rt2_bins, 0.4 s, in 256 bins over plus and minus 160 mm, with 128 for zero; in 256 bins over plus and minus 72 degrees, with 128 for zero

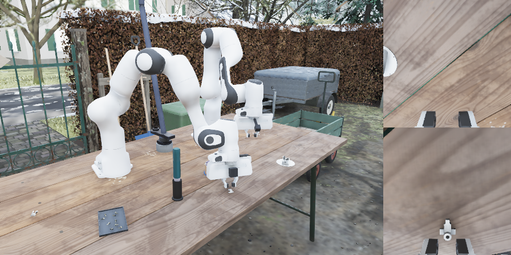R 581 -100 795, 19 -11 -98, 48 88 -1, 20. L 468 219 918, 0 0 -100, -66 -75 0, 26. Camera 1232 -954 1387, -69 66 -30, 69 72 0

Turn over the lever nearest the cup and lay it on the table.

0 128 128 125 128 128 128 191 126 153 135 127 128 137 174
